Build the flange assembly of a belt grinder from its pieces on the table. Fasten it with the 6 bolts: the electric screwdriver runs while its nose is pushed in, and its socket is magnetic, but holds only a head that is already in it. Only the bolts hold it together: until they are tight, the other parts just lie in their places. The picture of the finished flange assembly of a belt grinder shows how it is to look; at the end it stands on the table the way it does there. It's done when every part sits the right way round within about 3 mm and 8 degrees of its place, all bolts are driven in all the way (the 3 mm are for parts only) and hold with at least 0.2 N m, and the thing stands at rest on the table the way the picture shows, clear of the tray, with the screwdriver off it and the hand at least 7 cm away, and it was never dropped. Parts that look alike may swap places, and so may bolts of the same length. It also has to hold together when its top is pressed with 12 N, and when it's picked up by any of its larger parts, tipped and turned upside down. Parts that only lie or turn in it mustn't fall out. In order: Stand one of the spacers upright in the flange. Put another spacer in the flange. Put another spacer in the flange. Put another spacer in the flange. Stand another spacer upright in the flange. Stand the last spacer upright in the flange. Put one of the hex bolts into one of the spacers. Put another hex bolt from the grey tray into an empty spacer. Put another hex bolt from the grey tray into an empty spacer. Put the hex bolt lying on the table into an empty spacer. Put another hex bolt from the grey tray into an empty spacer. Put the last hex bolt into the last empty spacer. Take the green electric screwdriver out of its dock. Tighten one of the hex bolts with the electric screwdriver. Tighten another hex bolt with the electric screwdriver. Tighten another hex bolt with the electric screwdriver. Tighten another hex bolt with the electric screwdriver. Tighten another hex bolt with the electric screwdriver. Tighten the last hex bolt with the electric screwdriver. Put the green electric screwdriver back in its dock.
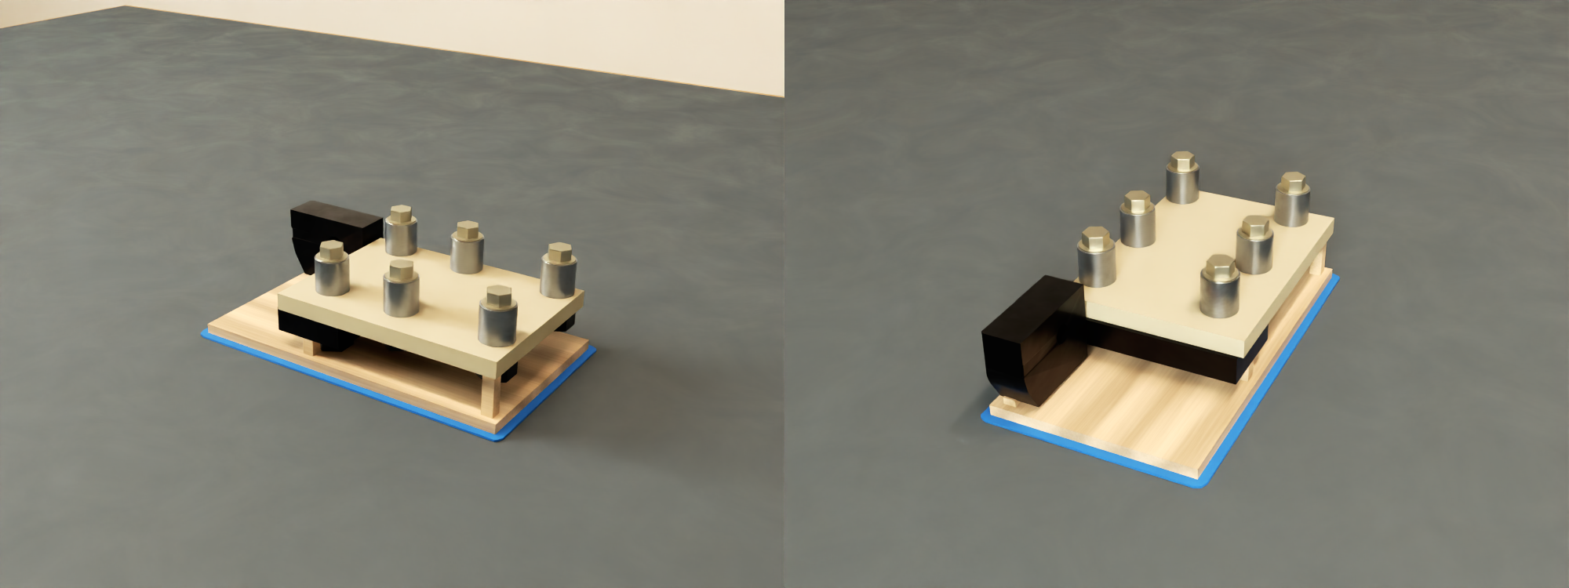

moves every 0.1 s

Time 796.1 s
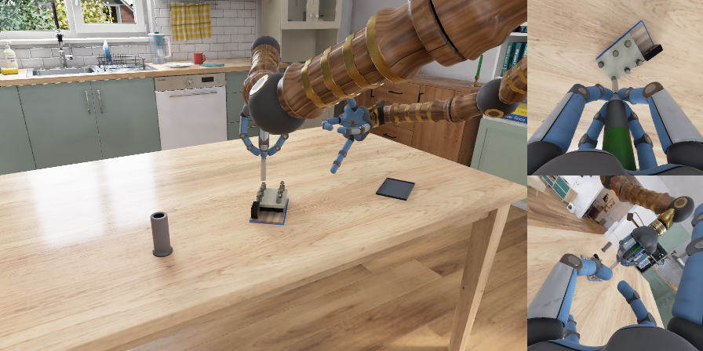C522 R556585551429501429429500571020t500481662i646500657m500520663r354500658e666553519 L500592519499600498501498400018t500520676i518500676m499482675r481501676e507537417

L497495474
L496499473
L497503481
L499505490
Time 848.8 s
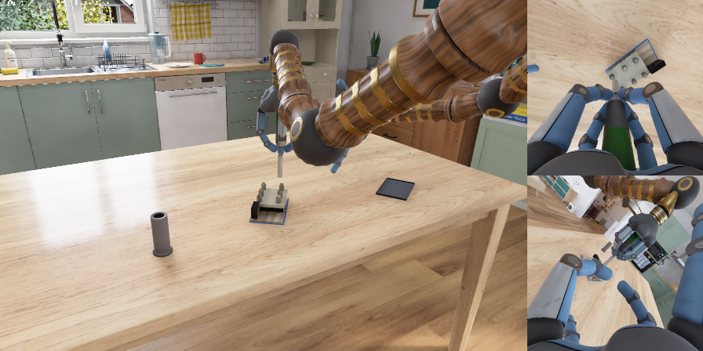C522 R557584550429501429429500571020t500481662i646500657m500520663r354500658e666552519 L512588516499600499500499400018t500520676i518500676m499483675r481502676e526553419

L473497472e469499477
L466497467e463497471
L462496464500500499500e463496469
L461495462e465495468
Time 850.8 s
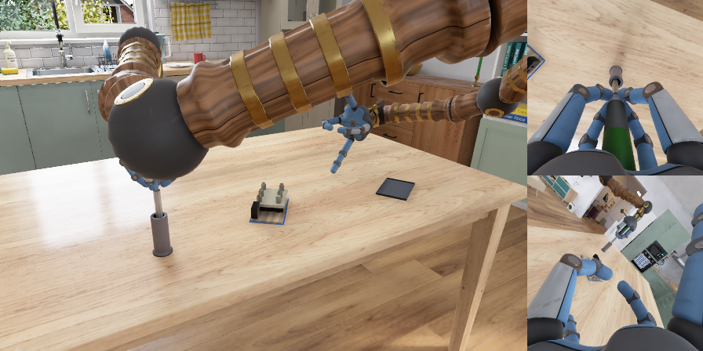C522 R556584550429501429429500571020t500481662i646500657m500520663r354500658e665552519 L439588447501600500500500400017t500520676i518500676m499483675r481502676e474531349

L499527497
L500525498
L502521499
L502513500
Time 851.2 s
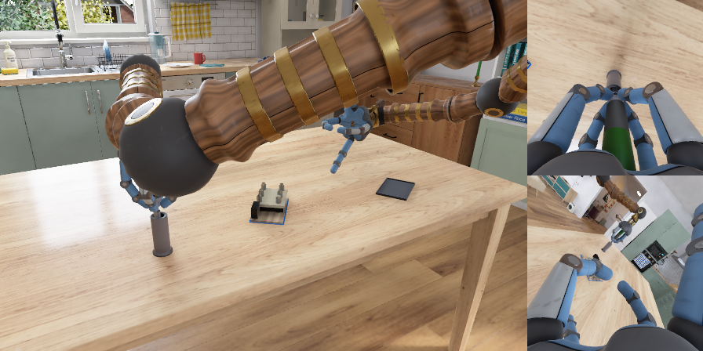C522 R556585550429501429429500571020t500481662i646500657m500520663r354500658e665552519 L439600446501600499500499400017t500520676i518500676m499483675r481502676e477535349

L501508500
L501507499
L501504499
hold
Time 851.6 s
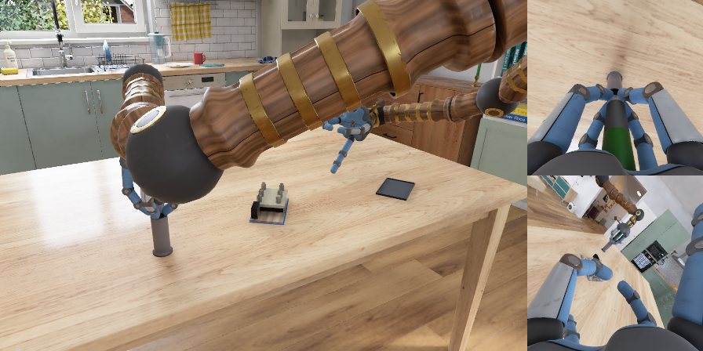C522 R556585550429501429429500571020t500481662i646500657m500520663r354500658e665552519 L439604447500600499500499400017t500520676i518500676m499483675r481502676e478537349

Lt500490494i481500488m501517489r518499489
Lt500492495i485500491m501514491r515499491
L500499499t500496498i493500496m500507496r507499496
Lt500499500i499500500m500501500r500499500
L501499499t500501500i501500500m500499500r499500500
hold
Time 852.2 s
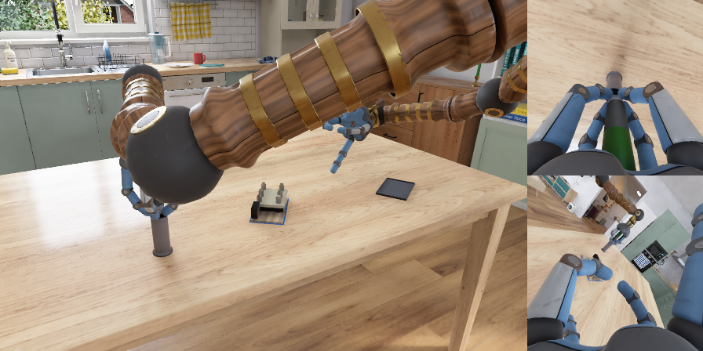C522 R556585550429501429429500571020t500481662i646500657m500520663r354500658e665552519 L439604447500600499500499400021t500521677i520500677m499481676r479502677e478537349

Li500500499m500500499r500500499
Lt500499499i499500499m500502499r502500499
Lt500503499i503500499m500497499r497500499
Lt500504499i504500499
Lt500504499m500496499r496500499
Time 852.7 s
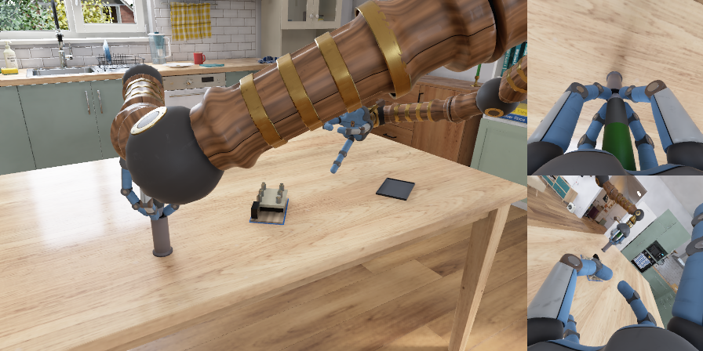C522 R556585550429501429429500571020t500481662i646500657m500520663r354500658e665552519 L439604447500600499500499400028t500525676i523500676m499478676r476502676e478537349

Lm500499499r499500499
Lt500508501i509500500m501490500r492499501
Lt500508503i512500502m501487502r491499503
Lt500507503r491499503
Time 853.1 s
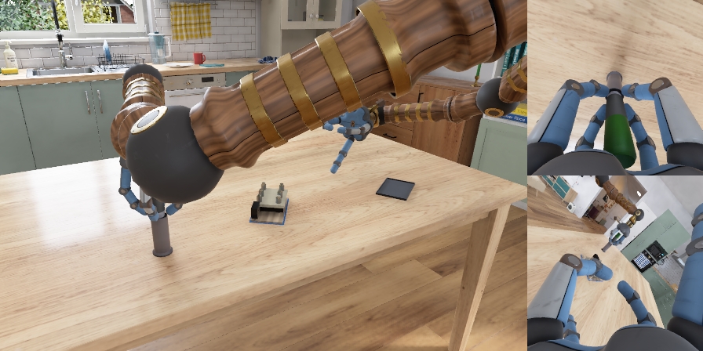C522 R556585550429501429429500571020t500481662i646500657m500520663r354500658e665552519 L439603447500600499500499400043t500532676i531500677m499470676r470501677e478537349

Li505500502m501494503r494499502
Lt500502501m500499502
hold
hold
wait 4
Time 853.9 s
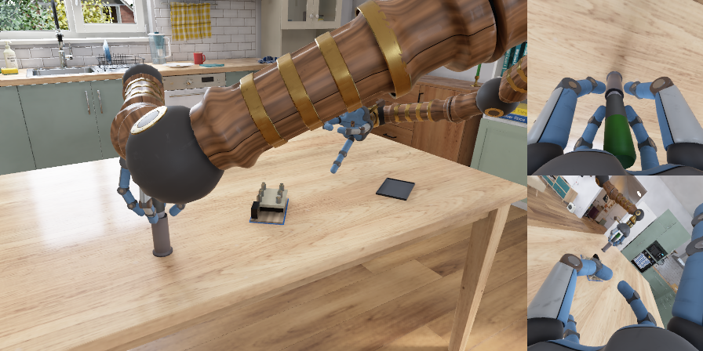C522 R556585550429501429429500571020t500481662i646500657m500520663r354500658e665552519 L439604447500600499500499400052t500535679i536500678m500464679r465500679e478537349

L501497499
L501491499
L501482499e495491501
L501471500
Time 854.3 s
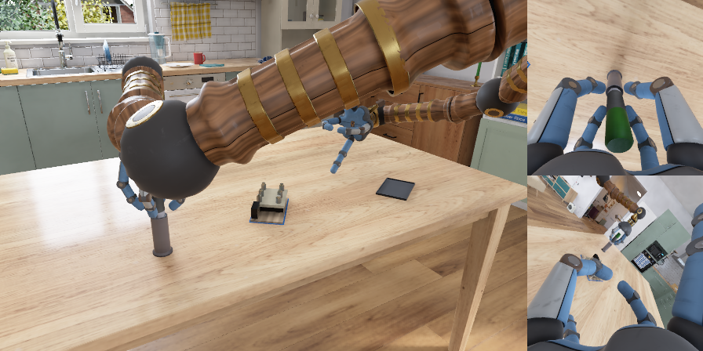C522 R556585550429501429429500571020t500481662i646500657m500520663r354500658e665552519 L439598446500600499500499400052t500535679i536500678m500464679r465500679e477535349

L501463501
L501458501
L501456500e491479504
L501459500
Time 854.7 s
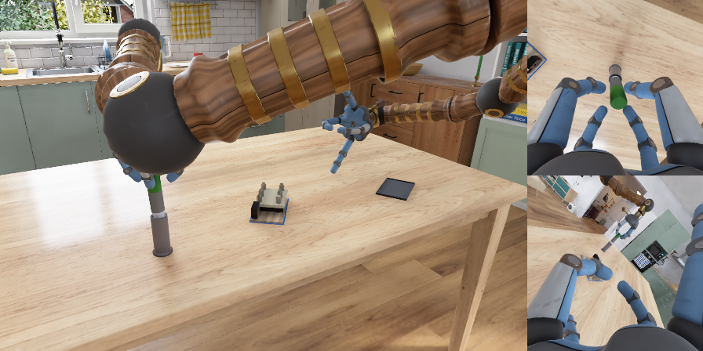C522 R556585550429501429429500571020t500481662i646500657m500520663r354500658e665553519 L439580447500600500500500400052t500535679i536500678m500464679r465500679e473528349

L501465499e490474503
L501474499e490472500
L500482499
L500491499
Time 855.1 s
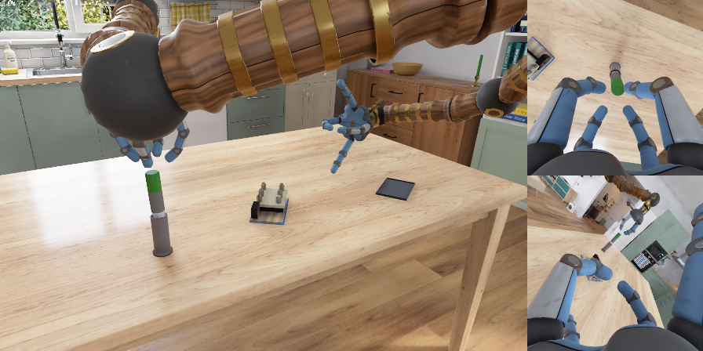C522 R556585550429501429429500571020t500481662i646500657m500520663r354500658e665552519 L440570447500600499500499400052t500535679i536500678m500464679r465500679e469518348

hold
hold
hold
hold
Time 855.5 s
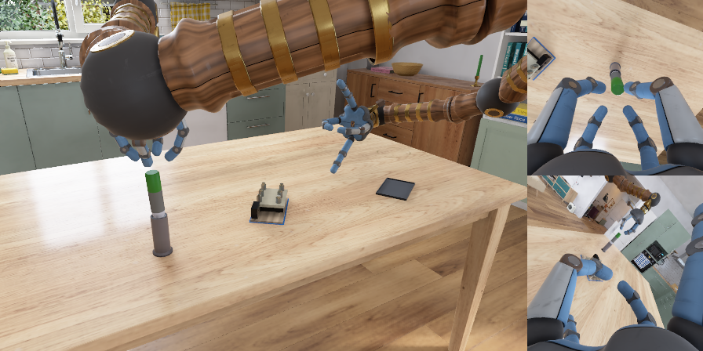C522 R556585550429501429429500571020t500481662i646500657m500520663r354500658e665552519 L439570447500600499500499400052t500535679i536500678m500464679r465500679e469518349

hold
hold
hold
hold
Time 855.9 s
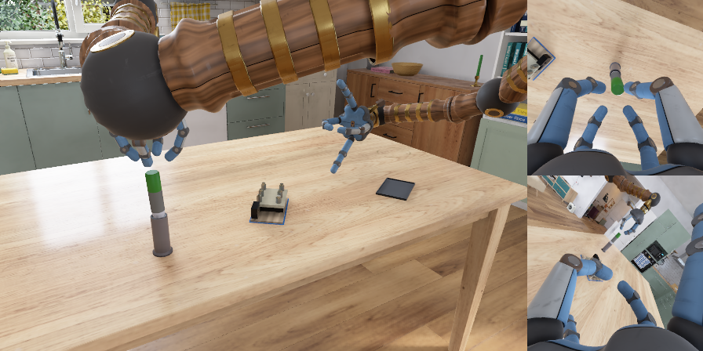C522 R556585550429501429429500571020t500481662i646500657m500520663r354500658e665552519 L439570447500600499500499400052t500535679i536500678m500464679r465500679e469518349

done
